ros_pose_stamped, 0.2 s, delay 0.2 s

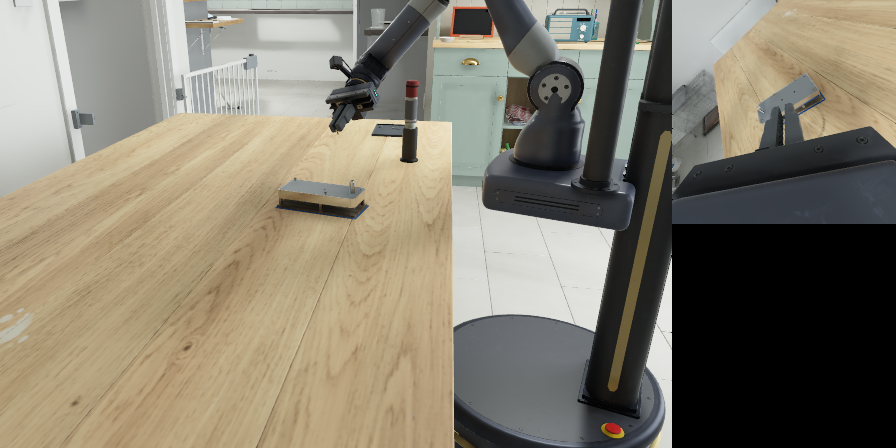R 472 249 143, -5 90 -44, 97 -6 -24, 6. Base. Camera -123 1369 429, 44 -82 -38, -88 -47 0
pose: {position: {x: 0.4722, y: 0.2489, z: 0.1433}, orientation: {x: -0.659, y: -0.533, z: -0.308, w: 0.432}}
gripper: {position: 0.0061}
base: {forward: 0.0000, left: 0.0000, turn_left: 0.000}

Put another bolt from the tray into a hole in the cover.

pose: {position: {x: 0.4216, y: 0.3120, z: 0.1232}, orientation: {x: -0.614, y: -0.567, z: -0.360, w: 0.415}}
gripper: {position: 0.0050}
base: {forward: 0.0000, left: -0.0002, turn_left: 0.000}
